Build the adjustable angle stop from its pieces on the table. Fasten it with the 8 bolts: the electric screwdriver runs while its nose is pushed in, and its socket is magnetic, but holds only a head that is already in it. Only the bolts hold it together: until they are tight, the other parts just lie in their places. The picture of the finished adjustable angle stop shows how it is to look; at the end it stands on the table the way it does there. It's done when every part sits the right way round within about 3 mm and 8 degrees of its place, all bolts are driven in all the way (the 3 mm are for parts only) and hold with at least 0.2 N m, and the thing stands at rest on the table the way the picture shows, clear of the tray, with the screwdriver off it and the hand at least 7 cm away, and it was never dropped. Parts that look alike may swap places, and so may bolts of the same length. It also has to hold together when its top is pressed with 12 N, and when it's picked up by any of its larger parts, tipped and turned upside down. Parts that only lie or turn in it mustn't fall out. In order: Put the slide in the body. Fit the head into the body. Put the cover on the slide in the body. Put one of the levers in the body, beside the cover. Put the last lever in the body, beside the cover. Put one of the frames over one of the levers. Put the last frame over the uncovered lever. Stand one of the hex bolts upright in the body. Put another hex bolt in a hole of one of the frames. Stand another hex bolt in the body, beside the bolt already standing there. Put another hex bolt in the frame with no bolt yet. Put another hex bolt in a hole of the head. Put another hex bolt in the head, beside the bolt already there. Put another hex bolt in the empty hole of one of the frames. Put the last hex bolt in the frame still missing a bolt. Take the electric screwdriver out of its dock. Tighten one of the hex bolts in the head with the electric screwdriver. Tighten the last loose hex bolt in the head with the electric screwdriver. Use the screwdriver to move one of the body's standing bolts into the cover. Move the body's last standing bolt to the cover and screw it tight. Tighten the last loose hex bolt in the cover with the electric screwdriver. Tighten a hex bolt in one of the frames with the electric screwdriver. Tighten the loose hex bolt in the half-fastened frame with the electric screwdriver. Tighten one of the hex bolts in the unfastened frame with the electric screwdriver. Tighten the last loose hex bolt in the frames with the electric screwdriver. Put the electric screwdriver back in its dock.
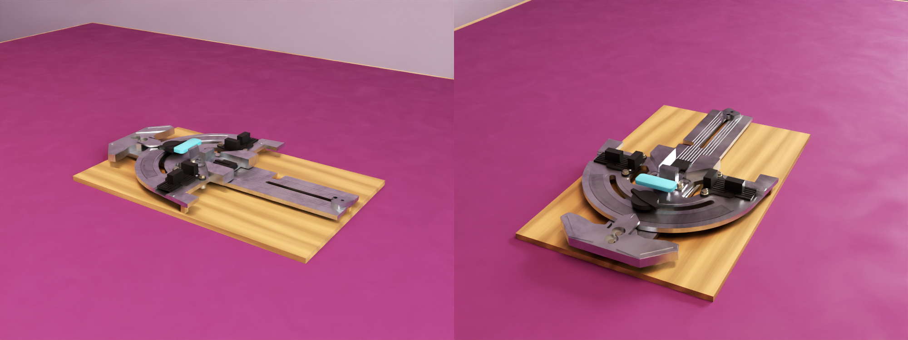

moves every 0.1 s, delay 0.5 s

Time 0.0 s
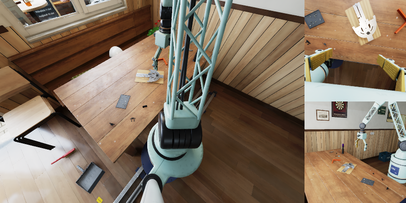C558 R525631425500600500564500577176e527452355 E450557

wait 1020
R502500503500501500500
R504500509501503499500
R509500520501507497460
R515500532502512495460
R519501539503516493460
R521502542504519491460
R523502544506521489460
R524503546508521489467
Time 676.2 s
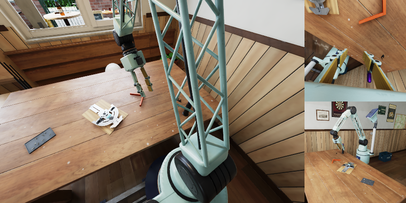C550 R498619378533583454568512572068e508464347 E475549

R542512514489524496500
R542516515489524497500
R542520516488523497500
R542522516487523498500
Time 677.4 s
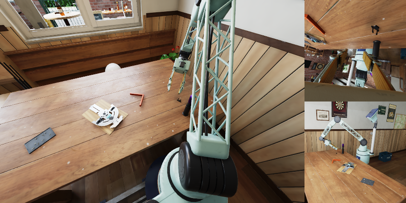C550 R552638399465546418593509465068e573509398 E475549

R510518505497504500500
R506512503498502500500
R503509502499502500500
R501504501
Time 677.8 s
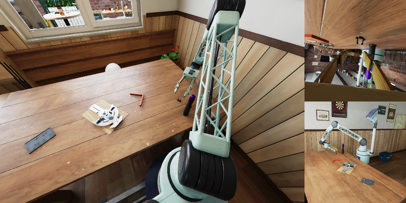C550 R566653404445529422582503443068e592531406 E475549

hold
R500500500
hold
hold
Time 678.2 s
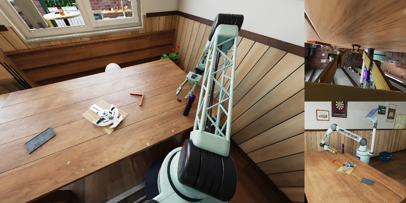C550 R569658406441525423579501439068e598540408 E475549

hold
hold
hold
hold
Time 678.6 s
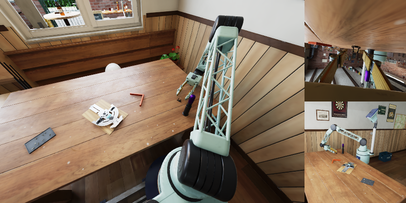C550 R570659406440525424579501438068e598540408 E475549

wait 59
R500501499500500500460
R498503498500500500460
R497506496499500500460
R496508494499499500463
R495508494
R495506495500500500500
R497504496
hold
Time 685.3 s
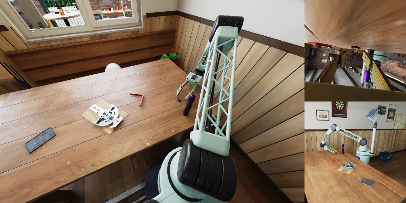C550 R569660405440525424579501438054e598540408 E475549

R499500499500500500475
hold
hold
hold
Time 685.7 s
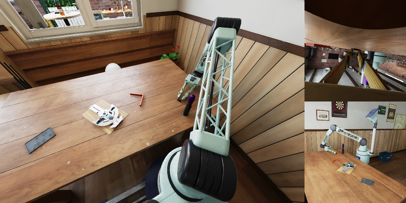C550 R567663403440524423579500439025e597542409 E475549

hold
hold
hold
hold
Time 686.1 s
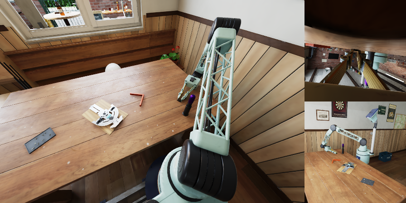C550 R567663402440524423579500439017e597542409 E475549

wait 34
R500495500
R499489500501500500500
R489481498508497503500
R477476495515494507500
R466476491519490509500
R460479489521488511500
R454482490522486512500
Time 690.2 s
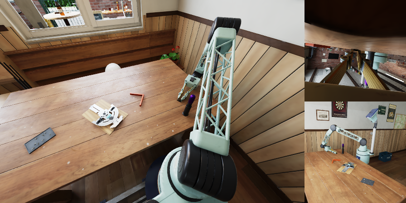C550 R567662402440524423579500439016e597540408 E475549

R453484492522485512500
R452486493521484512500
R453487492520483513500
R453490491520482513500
